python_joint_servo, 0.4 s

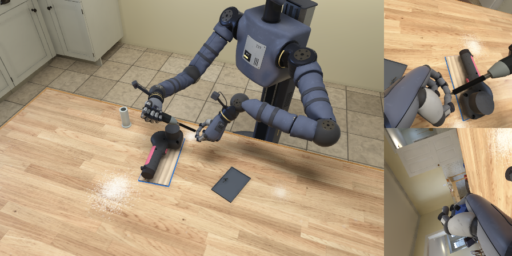R joints 42 2 -30 73 103 -28 75, 674 92 304, 8 74 67, 75 39 -53, 0, tips 37 65 102, 20 37 70, 5 36 70, -9 33 68, -22 31 67. L joints 70 61 -80 129 42 -64 141, 515 147 148, 28 -71 -64, -69 -62 38, 0, tips 18 -39 105, 19 -51 107, 7 -45 62, -10 -43 56, -22 -42 51. Torso joints 628. Base. Camera 992 855 1016, -38 -60 -70, -84 53 0
right.servo_j([0.741, 0.036, -0.522, 1.274, 1.796, -0.491, 1.306])
right.gripper.move(0.000)
right.move_thumb(0.037, 0.065, 0.102)
right.move_index(0.020, 0.037, 0.070)
right.move_middle(0.005, 0.036, 0.070)
right.move_ring(-0.009, 0.033, 0.068)
right.move_little(-0.022, 0.031, 0.067)
left.servo_j([1.214, 1.061, -1.404, 2.246, 0.738, -1.121, 2.463])
left.gripper.move(0.000)
left.move_thumb(0.018, -0.039, 0.105)
left.move_index(0.019, -0.051, 0.107)
left.move_middle(0.007, -0.045, 0.062)
left.move_ring(-0.010, -0.043, 0.056)
left.move_little(-0.022, -0.042, 0.051)
torso.move(0.628)
base.move(0.000, 0.000, 0.000)

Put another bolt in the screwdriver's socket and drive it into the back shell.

right.servo_j([0.743, 0.040, -0.529, 1.279, 1.789, -0.484, 1.324])
right.move_thumb(0.034, 0.074, 0.096)
right.move_index(0.021, 0.043, 0.055)
right.move_middle(0.005, 0.044, 0.053)
right.move_ring(-0.009, 0.042, 0.046)
right.move_little(-0.022, 0.038, 0.046)
left.servo_j([1.212, 1.080, -1.393, 2.217, 0.812, -1.054, 2.411])
left.move_thumb(0.019, -0.050, 0.098)
left.move_index(0.021, -0.041, 0.100)
left.move_ring(-0.010, -0.042, 0.056)
left.move_little(-0.021, -0.041, 0.051)
